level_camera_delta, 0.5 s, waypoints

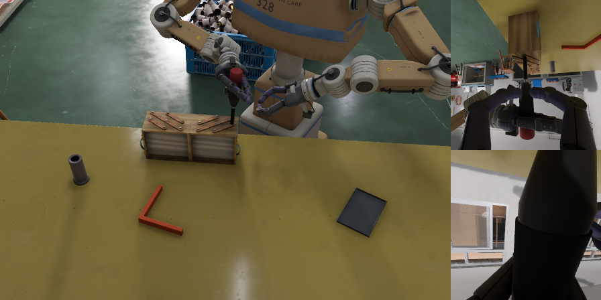R 39 732 947, 12 3 -99, 99 10 12, 0, tips 0 24 142, 0 31 157. L 102 800 1003, -84 50 21, -24 0 -97, 12, tips 0 14 130, 0 -14 131. Base. Camera 1781, 1 70 71, 100 -1 0

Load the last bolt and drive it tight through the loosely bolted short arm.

R498508500497499502500t515533466i484439478 L500500500500500500501t500500500i500500500 B500500500
